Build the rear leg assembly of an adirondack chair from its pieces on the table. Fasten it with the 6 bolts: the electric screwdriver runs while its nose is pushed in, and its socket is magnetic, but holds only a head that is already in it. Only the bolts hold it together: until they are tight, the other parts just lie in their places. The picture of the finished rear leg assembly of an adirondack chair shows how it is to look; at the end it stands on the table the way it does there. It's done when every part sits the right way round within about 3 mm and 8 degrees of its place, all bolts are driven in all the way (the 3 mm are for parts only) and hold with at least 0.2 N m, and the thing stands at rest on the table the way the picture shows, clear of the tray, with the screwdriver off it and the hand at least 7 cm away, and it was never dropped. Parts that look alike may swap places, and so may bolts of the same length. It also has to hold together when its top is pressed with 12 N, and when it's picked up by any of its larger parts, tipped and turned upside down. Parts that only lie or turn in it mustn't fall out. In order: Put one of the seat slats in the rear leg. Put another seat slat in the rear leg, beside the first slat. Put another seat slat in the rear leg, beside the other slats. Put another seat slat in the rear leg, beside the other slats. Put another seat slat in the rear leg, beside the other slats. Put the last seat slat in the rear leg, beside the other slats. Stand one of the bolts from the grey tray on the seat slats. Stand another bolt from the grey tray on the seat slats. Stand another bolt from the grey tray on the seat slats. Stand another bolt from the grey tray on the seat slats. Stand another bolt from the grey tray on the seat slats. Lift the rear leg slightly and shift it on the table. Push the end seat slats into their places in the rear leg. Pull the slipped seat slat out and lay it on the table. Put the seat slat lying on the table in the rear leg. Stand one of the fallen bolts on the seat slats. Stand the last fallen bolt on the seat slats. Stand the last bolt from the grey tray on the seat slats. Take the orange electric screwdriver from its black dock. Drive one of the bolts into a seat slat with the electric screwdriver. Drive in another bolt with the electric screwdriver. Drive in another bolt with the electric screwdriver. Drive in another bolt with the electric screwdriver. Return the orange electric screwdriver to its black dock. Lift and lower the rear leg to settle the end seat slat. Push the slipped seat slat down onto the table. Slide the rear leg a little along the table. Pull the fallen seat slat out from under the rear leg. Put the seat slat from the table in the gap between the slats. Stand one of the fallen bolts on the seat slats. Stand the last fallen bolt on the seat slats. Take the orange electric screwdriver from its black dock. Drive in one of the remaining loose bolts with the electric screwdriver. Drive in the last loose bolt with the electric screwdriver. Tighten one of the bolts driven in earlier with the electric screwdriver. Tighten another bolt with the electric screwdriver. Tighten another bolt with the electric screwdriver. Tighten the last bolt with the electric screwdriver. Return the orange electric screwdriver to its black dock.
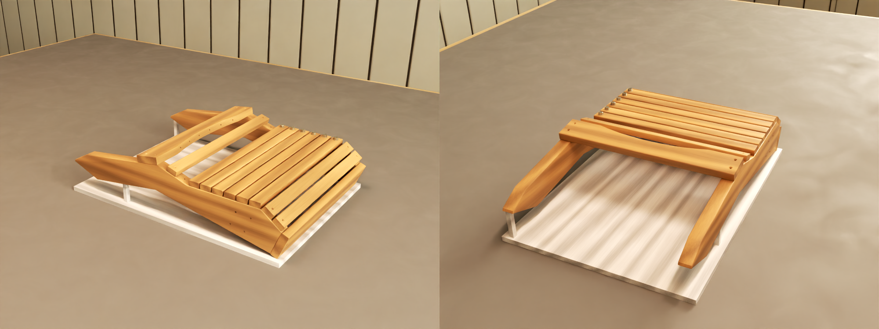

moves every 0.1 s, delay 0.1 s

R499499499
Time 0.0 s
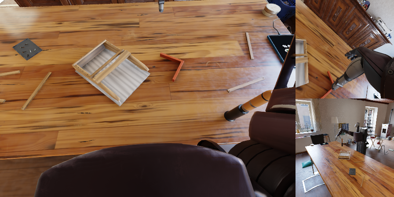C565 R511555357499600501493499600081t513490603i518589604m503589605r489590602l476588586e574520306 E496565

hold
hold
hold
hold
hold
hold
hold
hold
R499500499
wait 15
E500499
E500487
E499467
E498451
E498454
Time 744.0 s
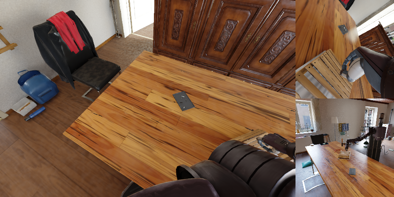C554 R632650293518598510454499589000t515534590i516545591m505537557r492535550l482534545e589600223 E476553

R498530501
R499527501
R499522500
R499517500
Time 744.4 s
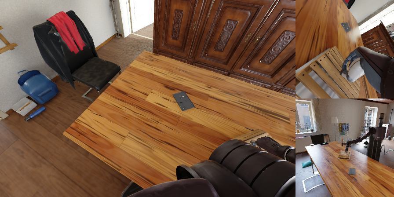C554 R632661293517598510454499589000t515534590i516545591m505537557r492535550l482534545e588604227 E476553

R499512500
R499506501
R499502501
hold
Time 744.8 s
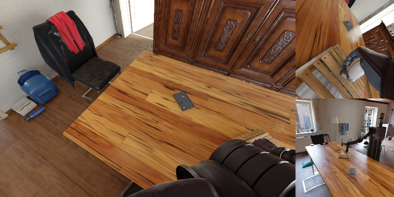C554 R632665293517598510454499589000t515534590i516545591m505537557r492535550l482534545e587605229 E476553

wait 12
R498500500
R498502500
R497503500
hold
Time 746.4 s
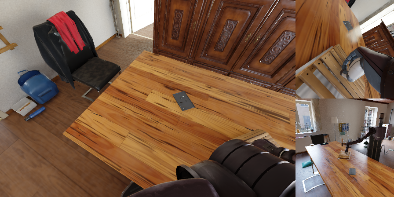C554 R632666293518598510454499589000t515534590i516545591m505537557r492535550l482534545e587606229 E476553

R498500500
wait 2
Rl500500501
Rt500501500i500499500
Rt500499500i500501500l500500499
Rt500497500i500503500l500500499
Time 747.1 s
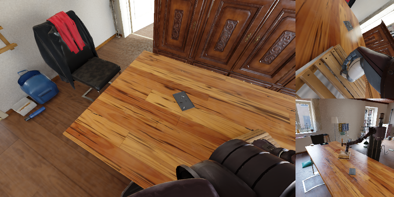C554 R631666293518598510454499589000t515534590i516545591m505537557r492535550l482534546e586606229 E476553

Rt500495500i499505500
Rt500494500i499506500m500500502r500500502l500500501
Ri499505500m500499503r500499503
Rm500499503r500498503
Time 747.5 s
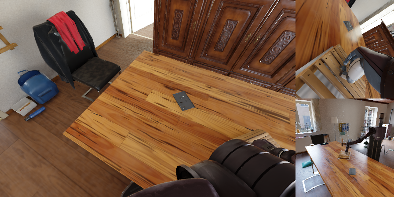C554 R631666293518598510454499589001t515530590i515549591m505537557r492535551l482534545e586606229 E476553

Rt500498500m500499503r500499503l500500501
R499498500t500499501m500500502l500500501
R499497500t500499501m500500502l500499503
R500495500499500501500r500500501
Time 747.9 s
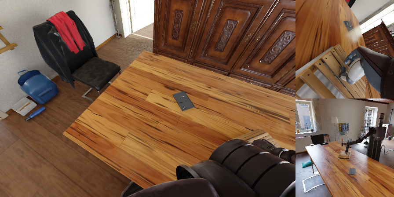C554 R631666293518598510454499589005t515527590i515552591m505536561r492533554l482534547e586606229 E476553

R501494501499501503500l501499503
R503492503497504506500m500501501
R506492505496506509500
R507492505495507511500
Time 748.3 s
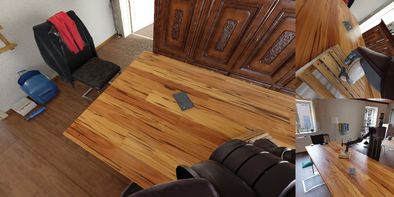C554 R632664293514599508456499590006t515526591i515553591m505536562r492533555l482533550e588604230 E476553

R508493505495508511500
R506494505496507510500
R504496504497505507500e512490511
R502497502498503504500
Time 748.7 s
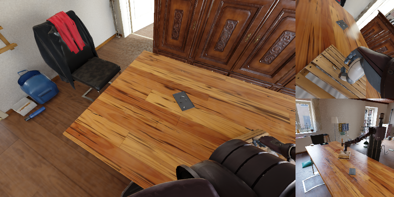C554 R635661294500600501465499594006t515526591i515553591m505537563r492533555l482533550e593601236 E476553

hold
hold
hold
hold
hold
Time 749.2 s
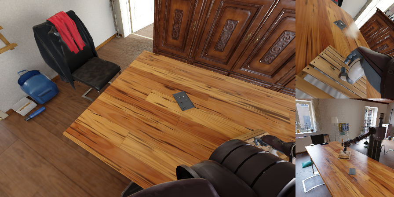C554 R635661294496600500467499595006t515526591i515553591m505537563r492533555l482533550e595599237 E476553

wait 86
R499499500
R499498499500501501500
R499494497499504504500
R499488494498507508500e506491497
R500485492497508510500
R500487492497509511500e509487497
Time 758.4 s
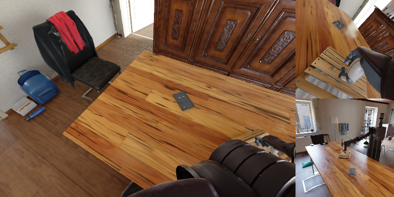C554 R635659293491600499472498596006t515526591i515553591m505537563r492533555l482533550e596598236 E476553

R500497494498508508500
R499508497499505505500
R498515499
R498517501
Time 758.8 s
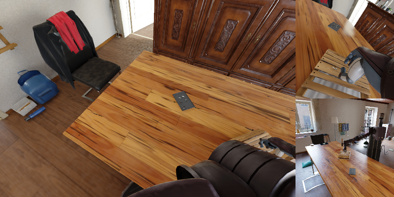C554 R636657291480598498482499598006t515526591i515553591m505537563r492533555l482533550e598595235 E476553

R498513501
R499508501
hold
R499500501
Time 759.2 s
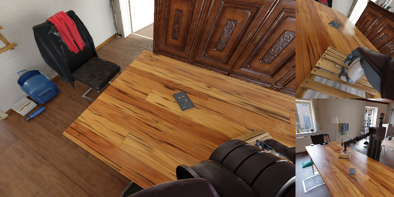C554 R635662291479598498482498598006t515526591i515553591m505537563r492533555l482533550e597597239 E476553

R498499501
hold
hold
hold
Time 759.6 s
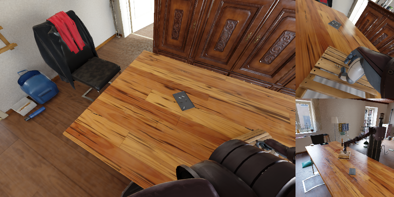C554 R635663291479598498482498598006t515526591i515553591m505537563r492533555l482533550e597597239 E476553

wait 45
R497501500
R494502500
R490505499
R489507499
R491508499
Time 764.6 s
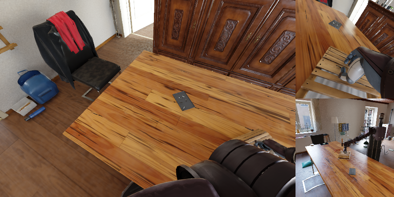C554 R634664290479598498482499598006t515526591i515553591m505537563r492533555l482533550e596598238 E476553

R494507500
R497505500
R498503501
hold
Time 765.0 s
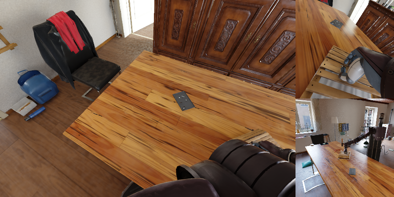C554 R632667290479598498482498598006t515526591i515553591m505537563r492533555l482533550e595600237 E476553

hold
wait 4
R499500501
R499501501
R499502501
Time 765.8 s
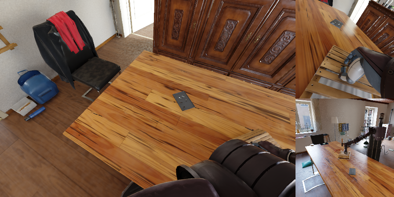C554 R632667290479598498482498598006t515526591i515553591m505537563r492533555l482533550e595600238 E476553

R499502500
R499499500
hold
hold
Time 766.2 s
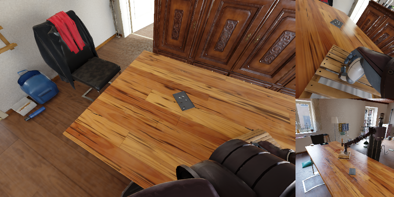C554 R632668291479598498482498598006t515527590i515553591m505537563r492533555l482533550e595600239 E476553

hold
hold
hold
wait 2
R498500500
